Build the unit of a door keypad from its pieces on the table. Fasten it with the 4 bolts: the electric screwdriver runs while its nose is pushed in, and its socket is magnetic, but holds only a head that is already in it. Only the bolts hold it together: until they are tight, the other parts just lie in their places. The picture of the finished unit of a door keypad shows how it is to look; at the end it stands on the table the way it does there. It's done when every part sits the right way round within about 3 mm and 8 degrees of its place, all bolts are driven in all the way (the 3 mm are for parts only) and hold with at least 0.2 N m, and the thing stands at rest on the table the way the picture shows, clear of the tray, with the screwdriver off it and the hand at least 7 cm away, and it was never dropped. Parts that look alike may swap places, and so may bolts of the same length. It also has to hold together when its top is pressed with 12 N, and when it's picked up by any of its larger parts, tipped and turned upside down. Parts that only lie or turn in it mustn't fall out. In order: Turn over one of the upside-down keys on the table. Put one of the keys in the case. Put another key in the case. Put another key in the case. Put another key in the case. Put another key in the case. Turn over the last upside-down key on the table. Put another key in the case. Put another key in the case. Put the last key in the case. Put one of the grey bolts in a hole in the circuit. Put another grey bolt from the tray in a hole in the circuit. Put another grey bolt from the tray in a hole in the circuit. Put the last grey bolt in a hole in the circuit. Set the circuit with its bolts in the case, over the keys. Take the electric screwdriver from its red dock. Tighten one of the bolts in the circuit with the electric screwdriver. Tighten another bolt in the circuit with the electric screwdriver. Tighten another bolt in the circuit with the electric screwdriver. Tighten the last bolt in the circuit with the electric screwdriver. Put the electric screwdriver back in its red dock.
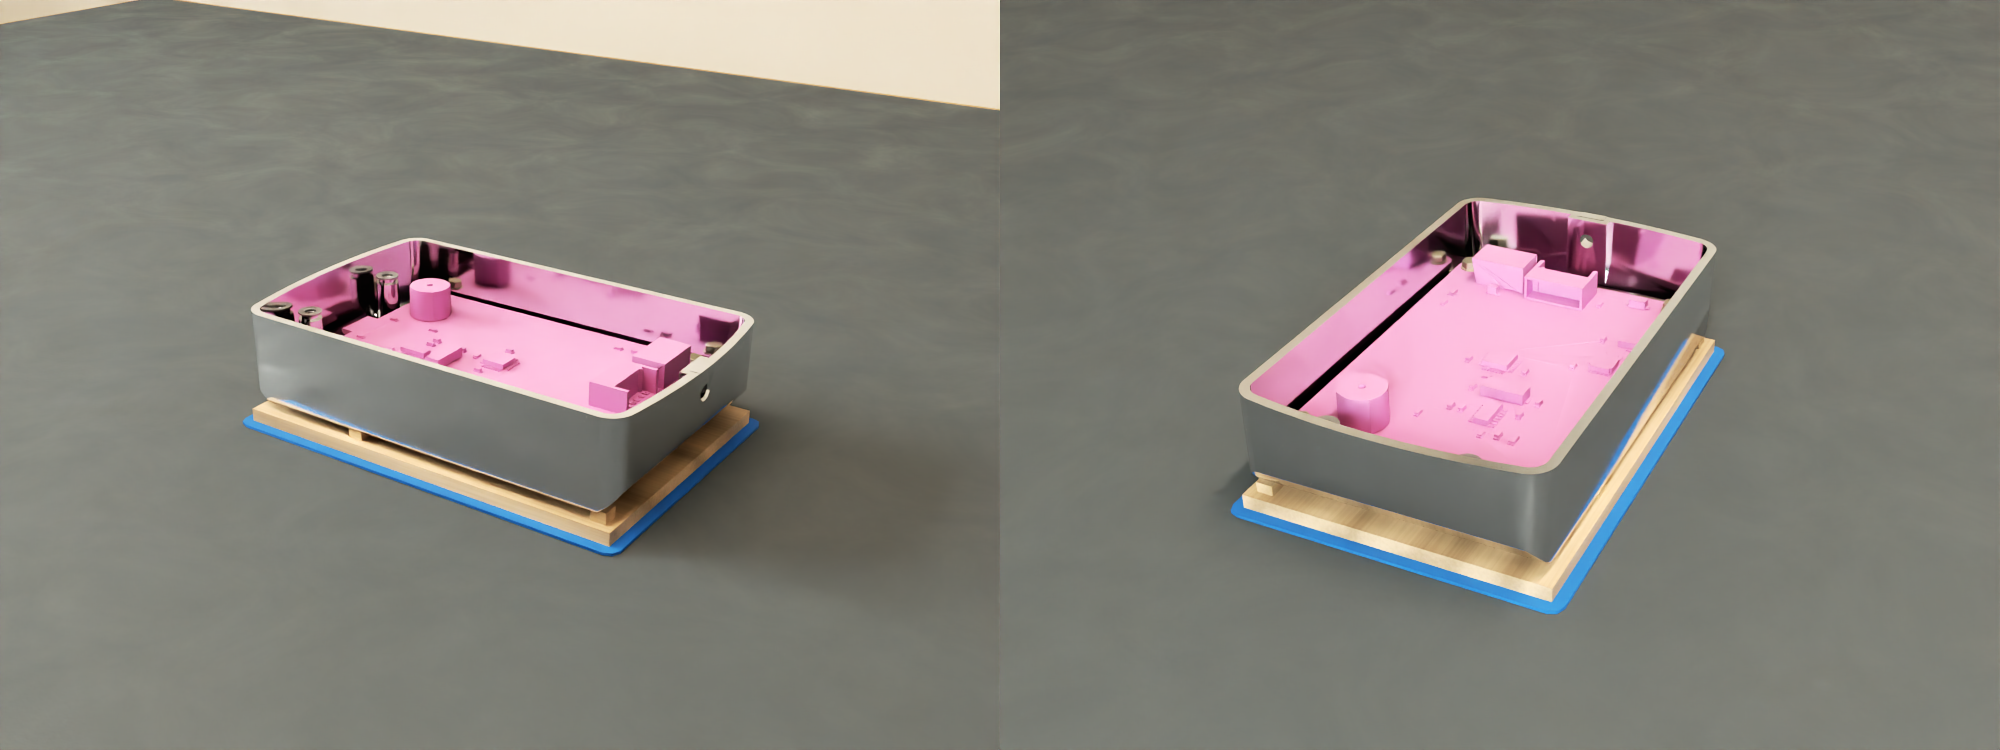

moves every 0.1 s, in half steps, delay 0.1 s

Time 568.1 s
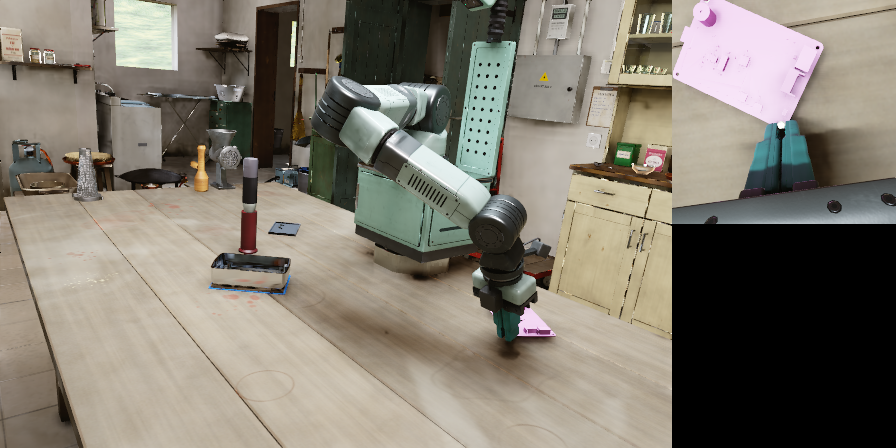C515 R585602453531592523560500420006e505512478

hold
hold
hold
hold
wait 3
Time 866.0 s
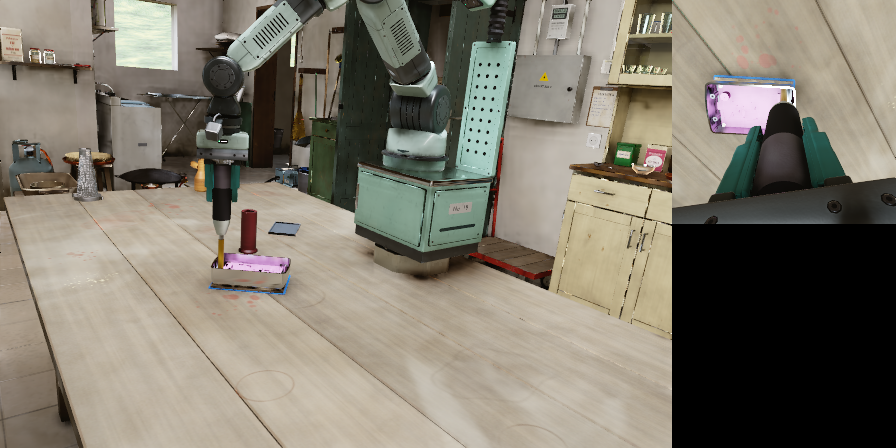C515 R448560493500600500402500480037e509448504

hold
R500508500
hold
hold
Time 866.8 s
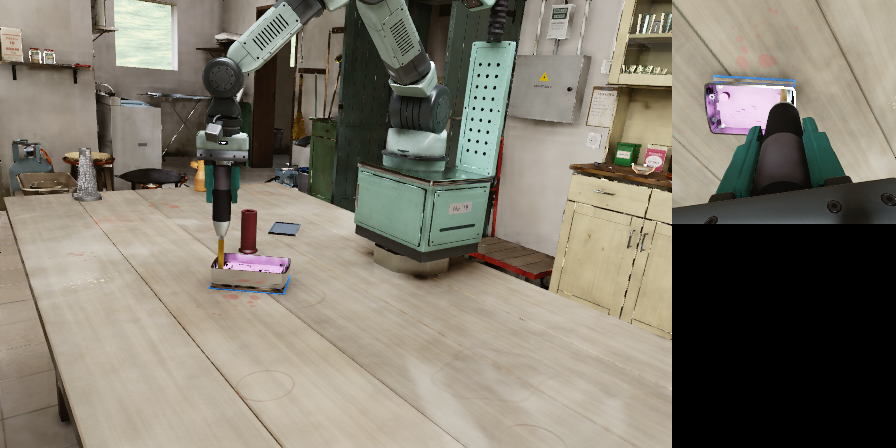C515 R448560493500600500402500480037e509449504

hold
R499508498
hold
hold
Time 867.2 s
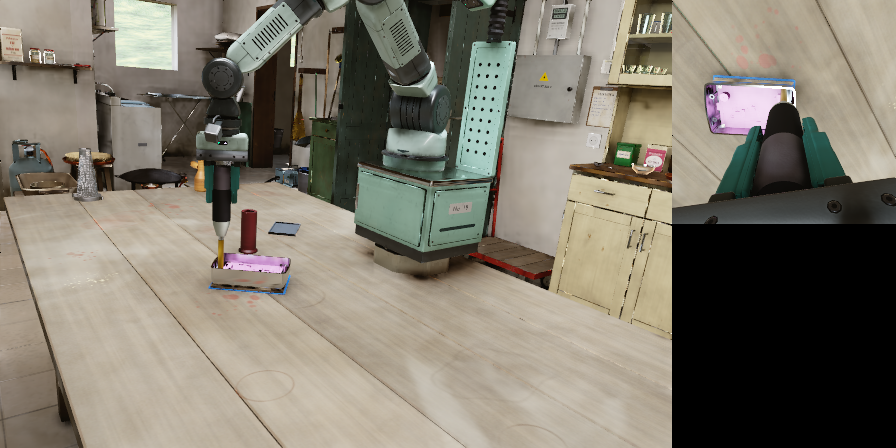C515 R448560492500600501402500480037e509449504

hold
R500508500
hold
hold
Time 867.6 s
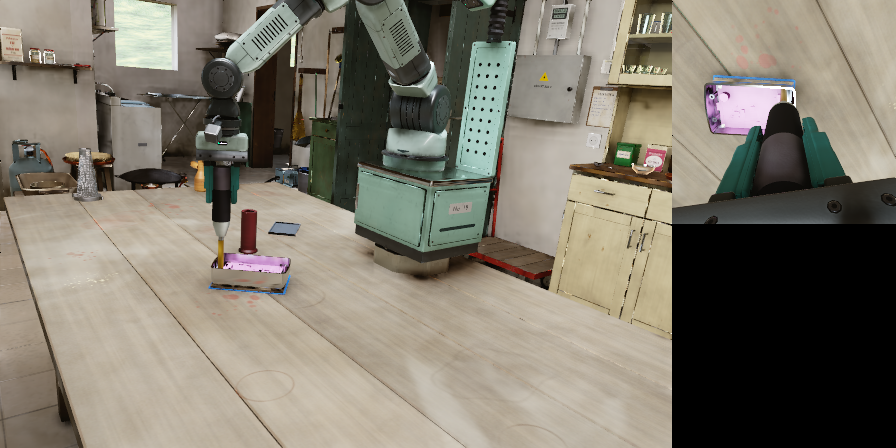C515 R448560493500600500402500480037e509449504

hold
hold
hold
hold
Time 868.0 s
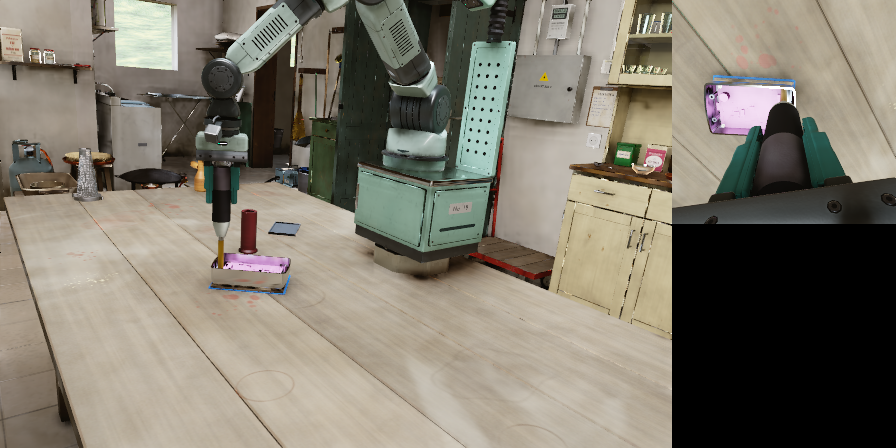C515 R448561493500600500402500480037e509449504

Re490498510
hold
hold
hold
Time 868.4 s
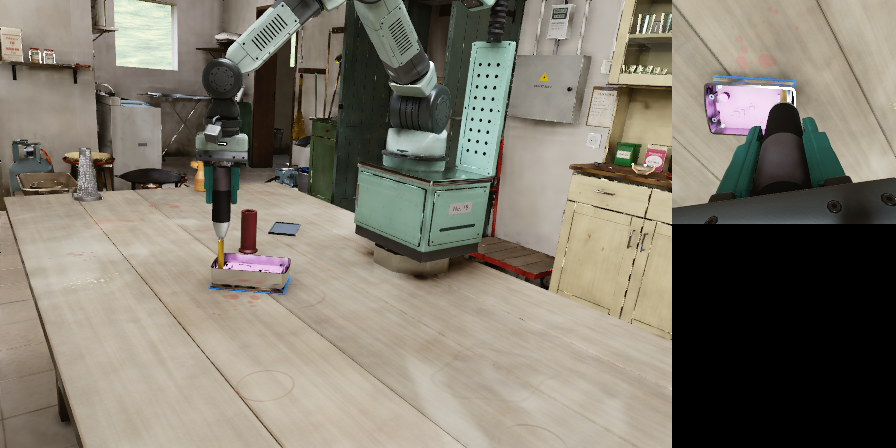C515 R448561493500600500402500480037e508448505

hold
R502508499
hold
hold
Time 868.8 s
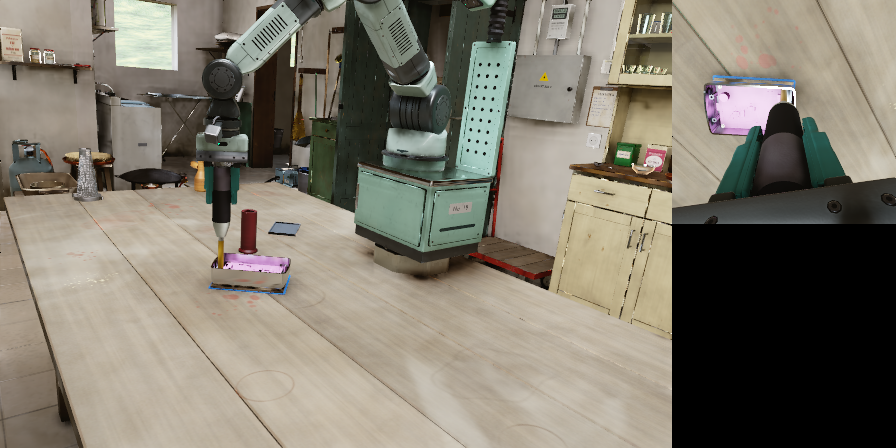C515 R448561493500600500402500480037e508448505

R499508498
hold
hold
R500508500
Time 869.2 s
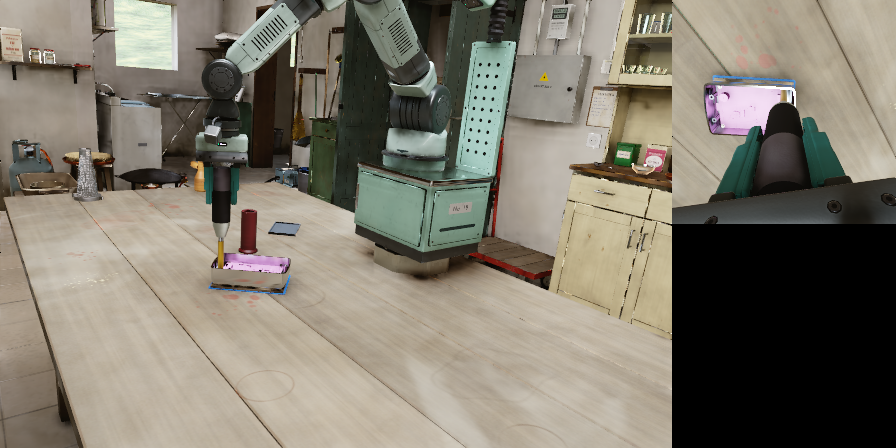C515 R448561492500600501402500479037e508449505

hold
hold
hold
hold
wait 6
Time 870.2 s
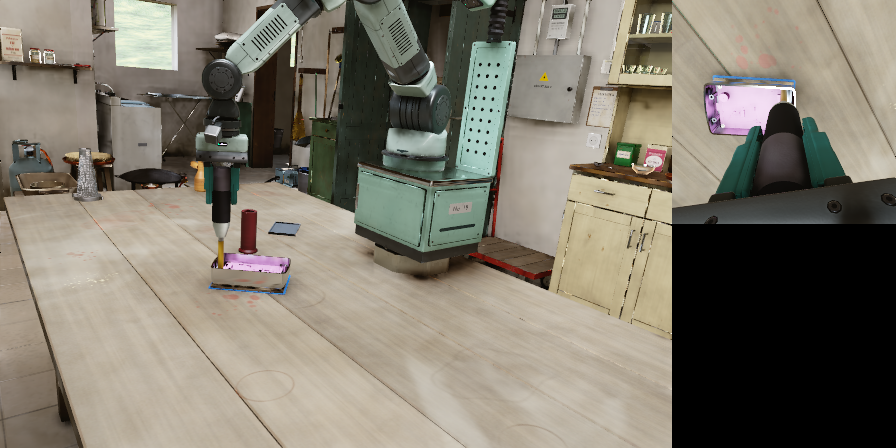C515 R448561493500600500402500480037e508449505

hold
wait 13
Re492502506
hold
hold
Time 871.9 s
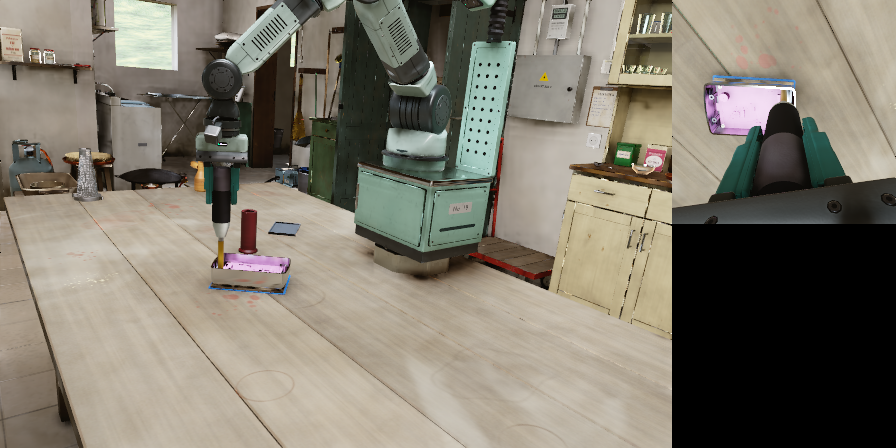C515 R448561493500600500402500480037e507448506

hold
hold
hold
hold
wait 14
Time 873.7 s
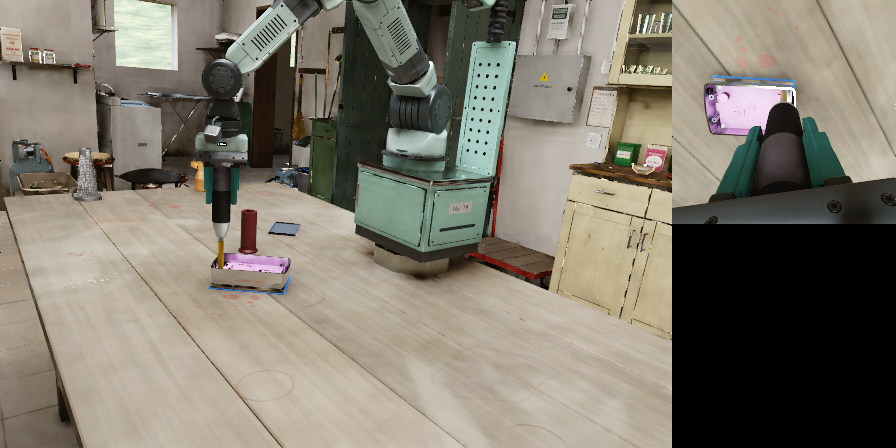C515 R448561493500600500402500480037e507448506

hold
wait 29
R502506499
R502496499
R502482499
